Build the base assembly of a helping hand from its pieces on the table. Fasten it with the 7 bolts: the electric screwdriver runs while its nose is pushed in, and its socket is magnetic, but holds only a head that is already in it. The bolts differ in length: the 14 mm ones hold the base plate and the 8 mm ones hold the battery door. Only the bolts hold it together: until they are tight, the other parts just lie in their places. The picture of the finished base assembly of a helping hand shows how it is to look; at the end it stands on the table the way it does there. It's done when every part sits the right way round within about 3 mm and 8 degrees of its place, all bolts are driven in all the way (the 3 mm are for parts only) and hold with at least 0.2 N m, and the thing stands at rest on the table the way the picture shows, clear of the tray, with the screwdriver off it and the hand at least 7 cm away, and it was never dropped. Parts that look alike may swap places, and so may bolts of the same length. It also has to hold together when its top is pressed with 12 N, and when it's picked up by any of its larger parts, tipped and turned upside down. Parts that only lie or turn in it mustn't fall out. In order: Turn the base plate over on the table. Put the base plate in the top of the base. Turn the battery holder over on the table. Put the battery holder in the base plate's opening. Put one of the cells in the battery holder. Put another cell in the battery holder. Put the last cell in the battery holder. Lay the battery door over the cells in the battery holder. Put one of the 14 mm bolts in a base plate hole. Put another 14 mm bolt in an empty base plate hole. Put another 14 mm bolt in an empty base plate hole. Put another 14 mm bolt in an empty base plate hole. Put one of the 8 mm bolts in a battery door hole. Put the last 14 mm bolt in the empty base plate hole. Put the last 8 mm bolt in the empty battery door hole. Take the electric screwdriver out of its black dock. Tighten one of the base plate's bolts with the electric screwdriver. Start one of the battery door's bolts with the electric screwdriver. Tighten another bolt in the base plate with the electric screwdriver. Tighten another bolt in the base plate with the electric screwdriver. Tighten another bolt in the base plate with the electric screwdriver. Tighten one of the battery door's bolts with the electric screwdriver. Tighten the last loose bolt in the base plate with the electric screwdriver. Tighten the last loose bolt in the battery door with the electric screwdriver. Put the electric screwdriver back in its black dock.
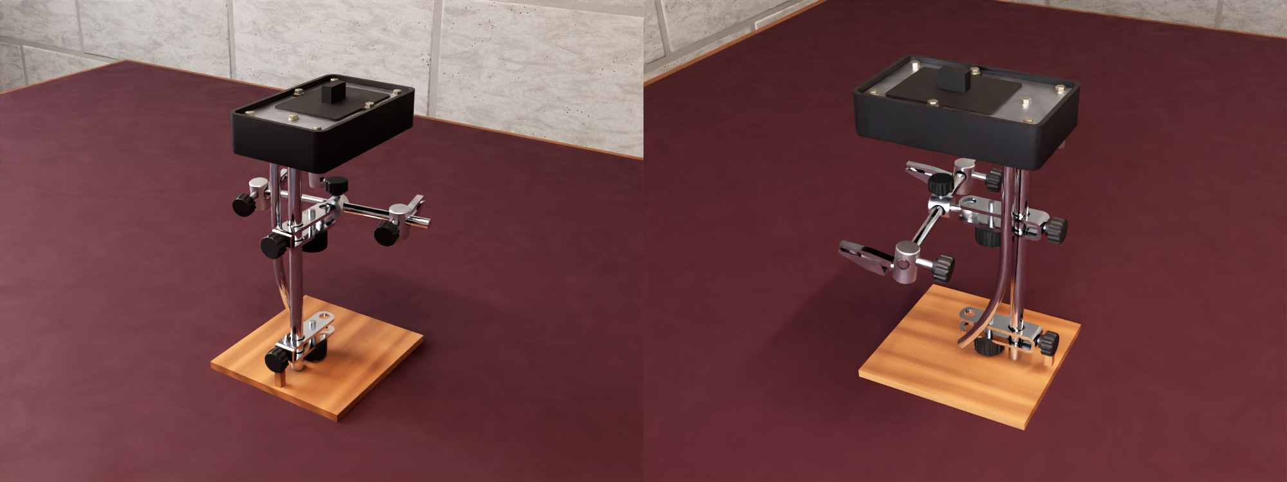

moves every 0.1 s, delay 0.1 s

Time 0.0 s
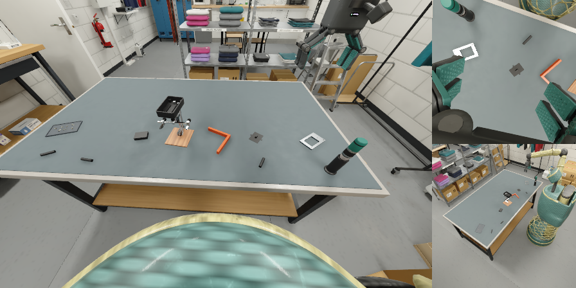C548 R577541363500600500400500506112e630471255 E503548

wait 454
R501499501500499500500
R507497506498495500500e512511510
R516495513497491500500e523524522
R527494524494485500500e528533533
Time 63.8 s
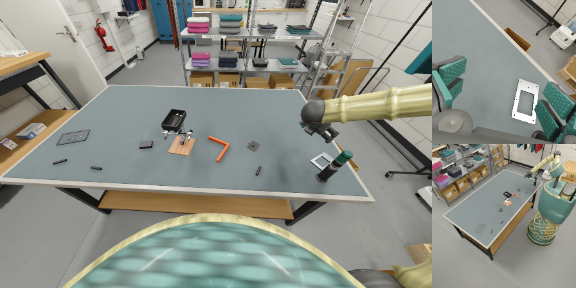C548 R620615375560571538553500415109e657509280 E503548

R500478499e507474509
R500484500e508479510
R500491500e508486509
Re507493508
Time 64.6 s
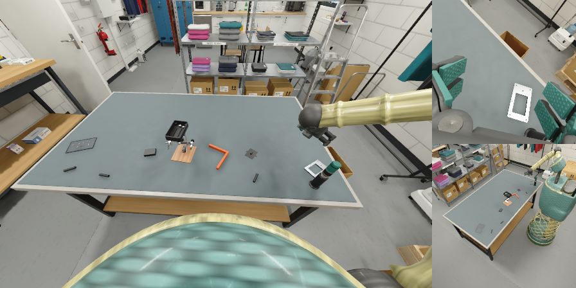C548 R620621375560571538553500415109e659515283 E503548

hold
hold
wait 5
R500500499500502500500
R502501498500506500500
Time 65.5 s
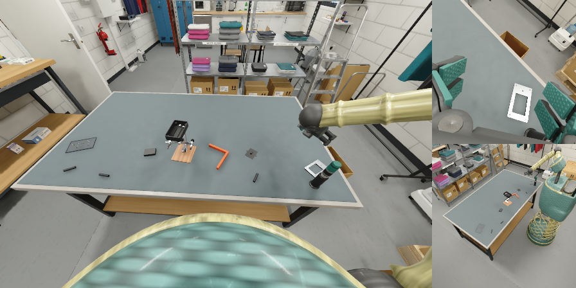C548 R620620375560571538553500415109e659515283 E503548

R504503498500511499500
R505507497500518500500e489499522
R506509496500524500500
R507510495500526500500e486504526
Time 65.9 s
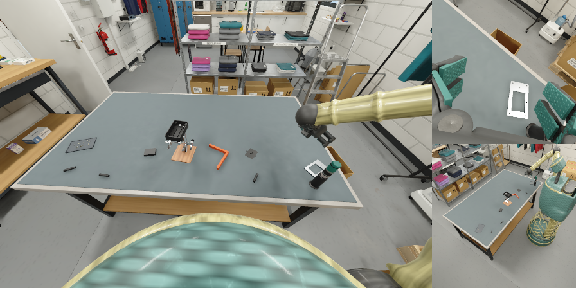C548 R622622374565571527538500408109e656514288 E503548

R508510495499526500500
R508509495499526500500e490508521
R507509496500527499500
R507511495500527500500e494511518
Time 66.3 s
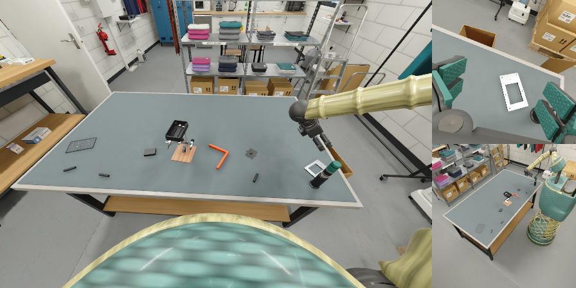C548 R626626372570571500499500400109e651516299 E503548

R506510495500526500500
R506509495500526500500e498513513
R506509495500527500500
R507509495499527500500e501514508
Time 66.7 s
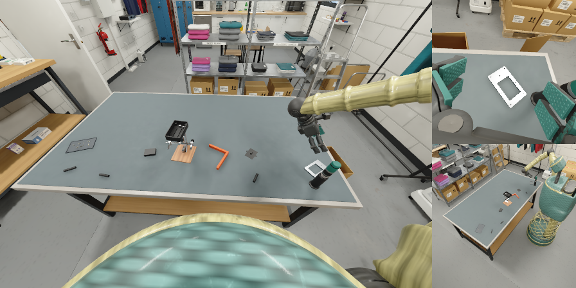C548 R629631370565571472459500409109e649521306 E503548

R507508496499526500500
R506509496500526500500e504515504
R506510495500526500500
R508510494500526500500
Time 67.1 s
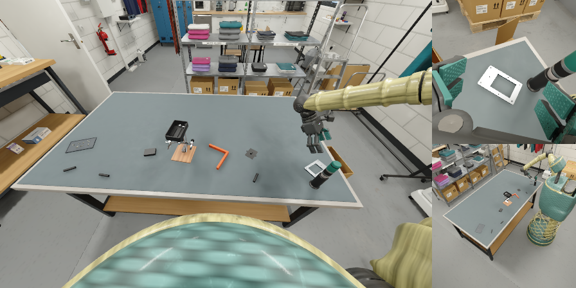C548 R632635368548571448426500432109e649527308 E503548

R508509495500526500500e510515498
R507509496500527500500
R507509496500527500500
R507510496500526500500e512515492
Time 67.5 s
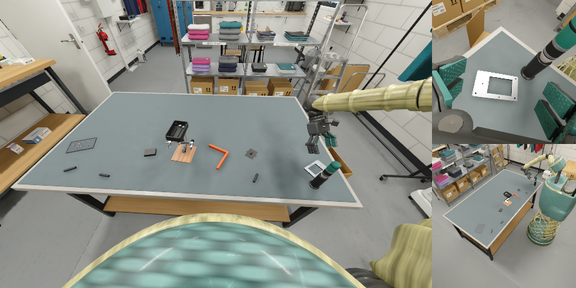C548 R635640366523571433405500467109e653534308 E503548

R507509496500526500500
R507510496500526500500
R506510496500526500500e515514485
R505509496500527500500
